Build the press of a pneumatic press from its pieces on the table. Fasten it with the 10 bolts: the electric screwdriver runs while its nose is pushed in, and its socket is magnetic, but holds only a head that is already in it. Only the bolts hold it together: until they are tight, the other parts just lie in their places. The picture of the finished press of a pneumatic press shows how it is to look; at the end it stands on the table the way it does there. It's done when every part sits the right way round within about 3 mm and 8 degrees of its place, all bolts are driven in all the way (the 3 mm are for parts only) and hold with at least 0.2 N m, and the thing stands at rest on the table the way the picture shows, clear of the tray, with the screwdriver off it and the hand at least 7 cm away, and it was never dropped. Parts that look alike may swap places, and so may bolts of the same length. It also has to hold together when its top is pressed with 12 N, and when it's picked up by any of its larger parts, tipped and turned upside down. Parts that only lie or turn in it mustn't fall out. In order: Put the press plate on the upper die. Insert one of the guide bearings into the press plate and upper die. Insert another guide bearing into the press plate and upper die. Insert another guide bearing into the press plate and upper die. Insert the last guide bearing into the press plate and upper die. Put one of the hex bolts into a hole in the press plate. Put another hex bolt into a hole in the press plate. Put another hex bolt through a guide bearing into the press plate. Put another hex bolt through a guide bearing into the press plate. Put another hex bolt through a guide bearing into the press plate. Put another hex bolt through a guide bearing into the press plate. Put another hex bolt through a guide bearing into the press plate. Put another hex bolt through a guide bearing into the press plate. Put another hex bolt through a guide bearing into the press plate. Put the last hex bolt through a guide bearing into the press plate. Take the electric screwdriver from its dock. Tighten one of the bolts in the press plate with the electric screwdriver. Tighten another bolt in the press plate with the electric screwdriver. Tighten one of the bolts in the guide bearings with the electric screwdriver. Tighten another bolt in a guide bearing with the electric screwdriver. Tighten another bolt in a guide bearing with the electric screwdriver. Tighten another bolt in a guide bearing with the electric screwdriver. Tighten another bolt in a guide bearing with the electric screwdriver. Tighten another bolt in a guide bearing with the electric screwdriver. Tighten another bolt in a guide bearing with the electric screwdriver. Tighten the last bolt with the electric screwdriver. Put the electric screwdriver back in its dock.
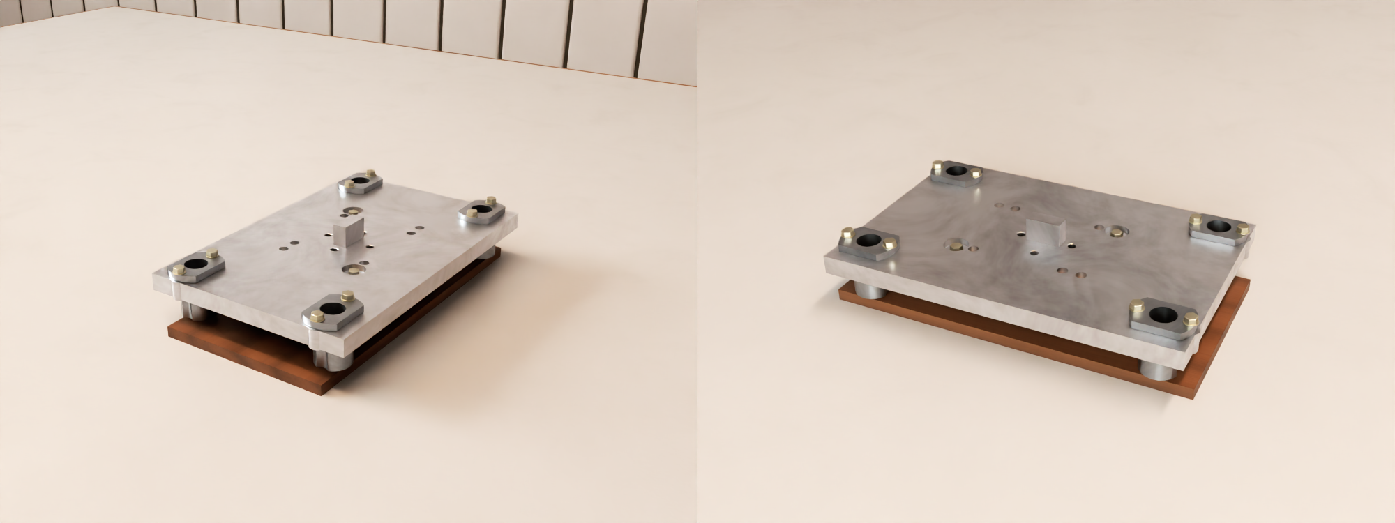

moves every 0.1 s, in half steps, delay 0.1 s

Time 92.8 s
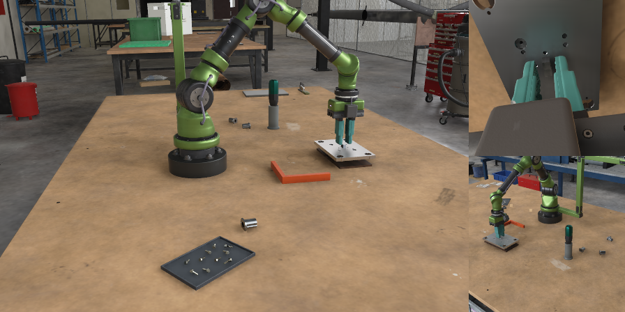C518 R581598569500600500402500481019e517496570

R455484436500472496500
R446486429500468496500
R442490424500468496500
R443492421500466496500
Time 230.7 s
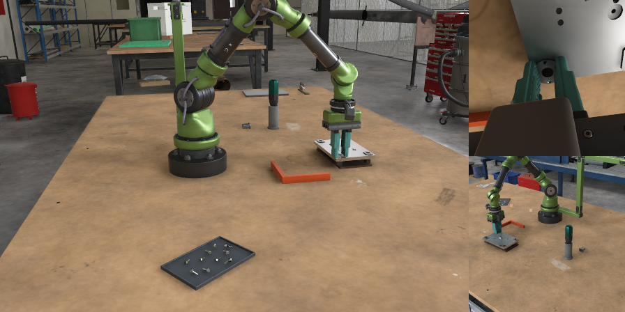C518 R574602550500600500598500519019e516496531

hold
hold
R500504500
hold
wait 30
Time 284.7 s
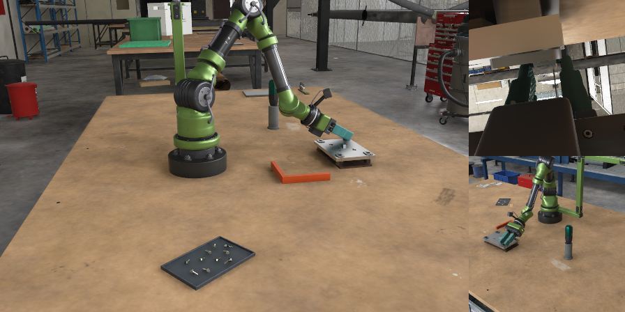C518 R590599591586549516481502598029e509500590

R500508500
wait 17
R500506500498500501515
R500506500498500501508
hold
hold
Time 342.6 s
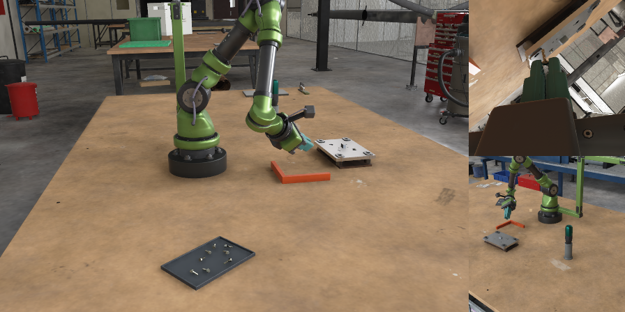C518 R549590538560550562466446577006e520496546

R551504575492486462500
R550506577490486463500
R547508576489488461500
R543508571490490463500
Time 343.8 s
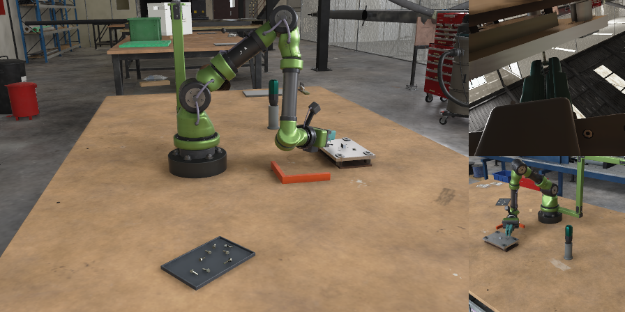C518 R574595579568517571428499569006e533510558

R502508499
R499506498
hold
hold
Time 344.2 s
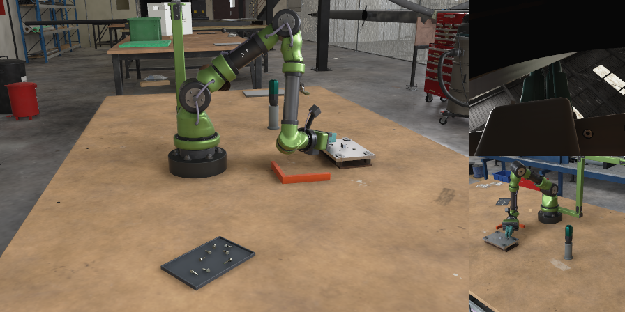C518 R574596579568516571428500569006e535511558

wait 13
R500502500
hold
R500502500
R500502500
R501502502
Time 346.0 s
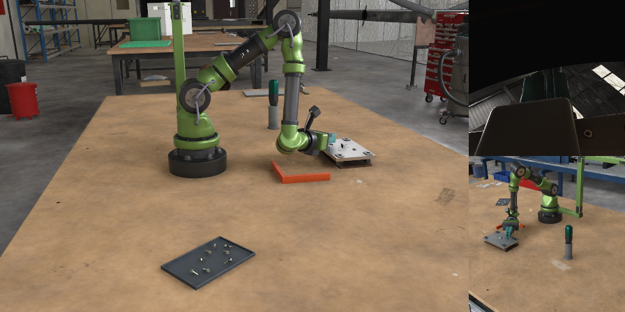C518 R574597579568516571428500569006e535512558

R501502502
hold
R500502500
hold
R500502500
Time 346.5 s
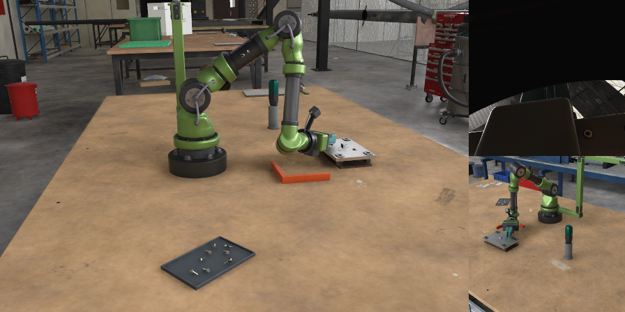C518 R574597579568516571428500569006e535512558

hold
hold
R502502499
hold
R503502501
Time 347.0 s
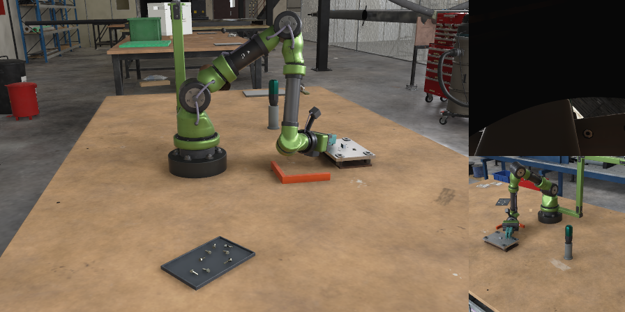C518 R574598579568516571428500569006e536513558

R503502501
R502502499
R502502499
R502502499
R502502499
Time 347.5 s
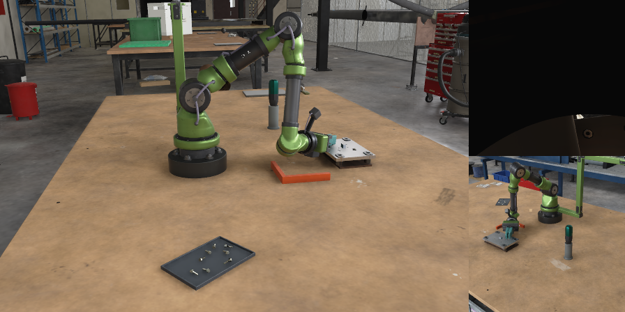C518 R574598579568516571428500569006e536513558

hold
hold
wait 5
R502500499500502500506
hold
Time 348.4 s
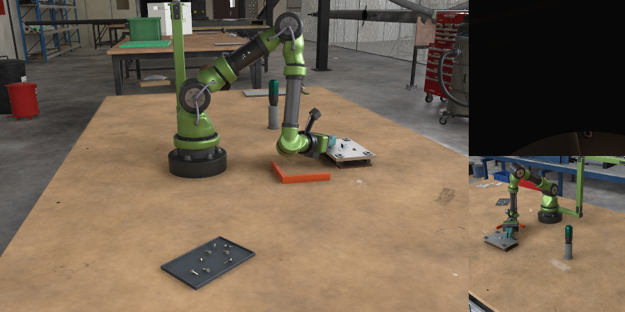C518 R574598579568516571428500569006e536513558

hold
hold
hold
hold
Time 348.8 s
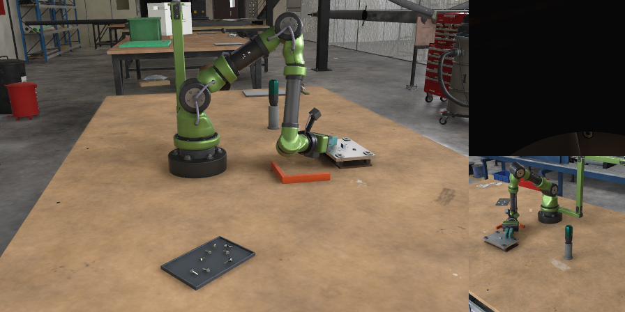C518 R575598579569516571428500570012e536513558

hold
hold
hold
hold
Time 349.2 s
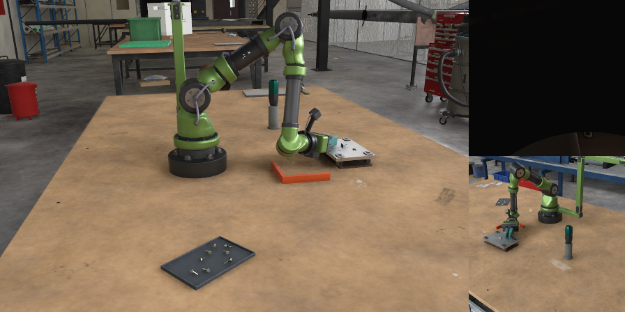C518 R575598579569516571428500570012e536513558

hold
hold
hold
hold
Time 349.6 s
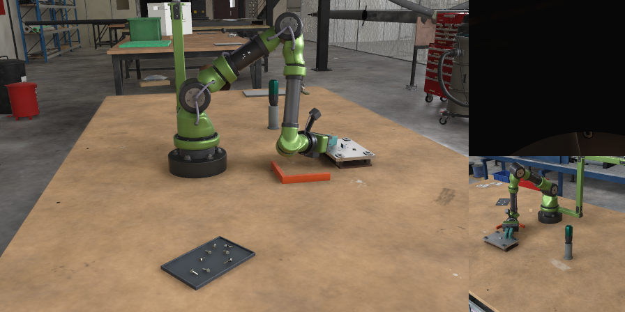C518 R575598579569516571428500570012e536513558

hold
hold
hold
hold
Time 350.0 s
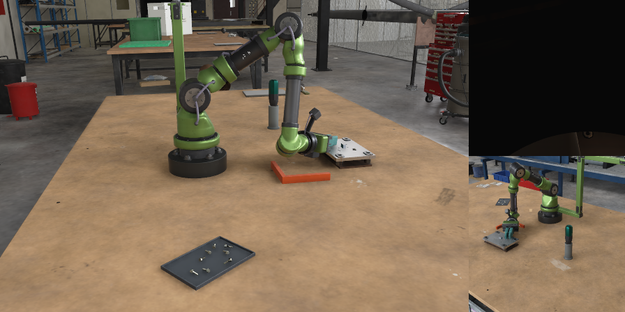C518 R575598579569516571428500570012e536513558

hold
hold
hold
hold
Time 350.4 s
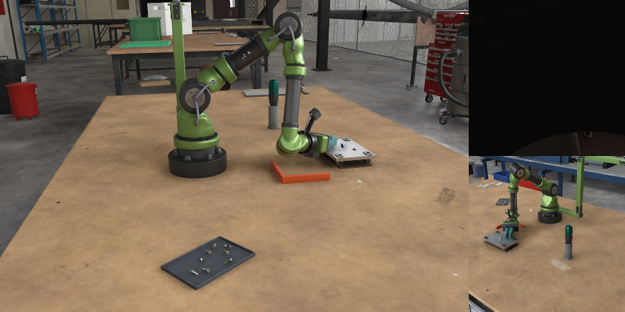C518 R575598579569516571428500570012e536513558

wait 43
R500498500
R500492500
R499484496
R496476491500500504500
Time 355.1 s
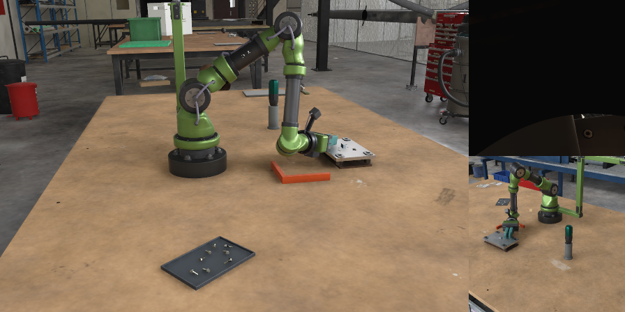C518 R575598579569516571428500570012e536513558

R489474478502500510510
R478480459504502520500
R468484442504502526500
R463488427506502532500
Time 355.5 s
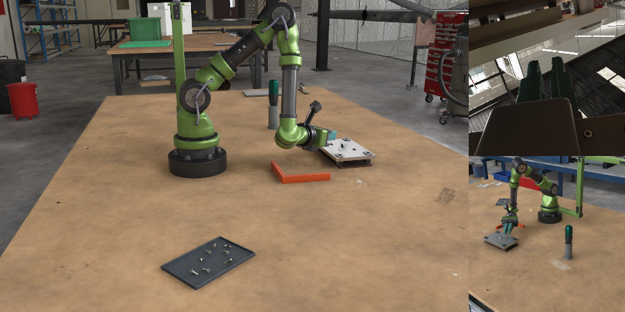C518 R573593576568520571428495570012e531506557

R457492418506504538500e478476476
R453494418506504538500
R451496418506504538500
R451498418505506539500
